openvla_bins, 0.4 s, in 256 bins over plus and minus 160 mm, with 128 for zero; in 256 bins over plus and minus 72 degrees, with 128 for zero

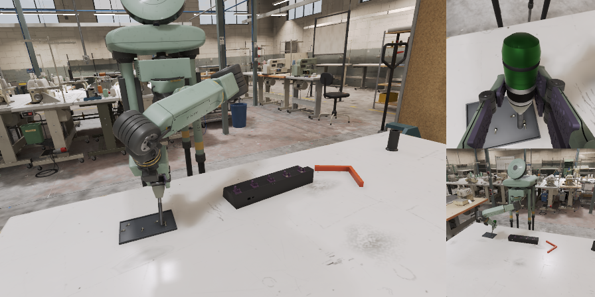R -184 88 709, -6 49 87, 99 -11 13, 37. Base. Camera 429, -6 -94 -34

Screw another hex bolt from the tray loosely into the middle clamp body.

132 126 132 128 128 128 43 128 128 128
